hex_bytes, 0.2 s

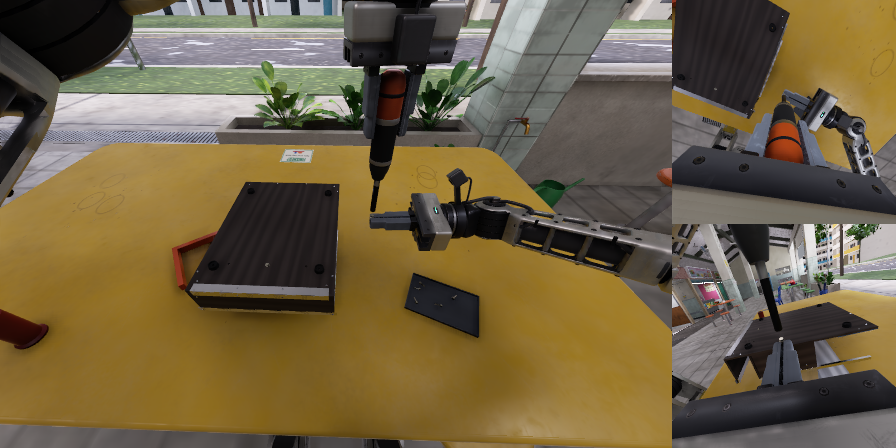R 77 302 309, -100 7 5, 5 0 100, 2. L 67 123 310, 0 100 1, 99 0 17, 34. Base. Head 0 45. Camera 480, 0 71 71, 100 0 0

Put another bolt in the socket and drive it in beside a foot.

8637FB7F8800800800FFF800800800800800800C89800800800800800
